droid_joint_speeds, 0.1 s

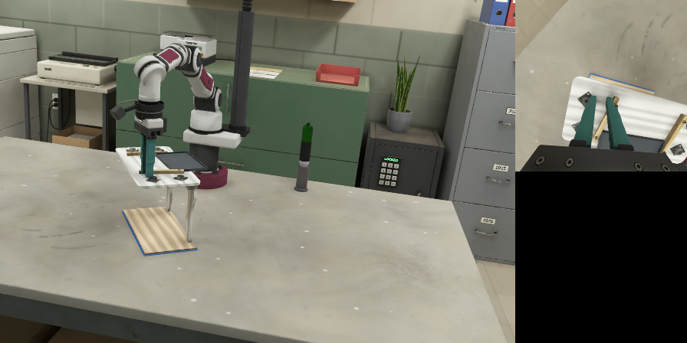R joints 0 53 43 -31 102 -166, 537 3 207, 0 0 -100, -71 -71 1, 18. Camera 1778 473 669, -94 -15 -32, -19 98 9

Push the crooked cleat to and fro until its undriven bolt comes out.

[0.00, 0.00, 0.00, 0.00, 0.00, 0.00, 0.65]
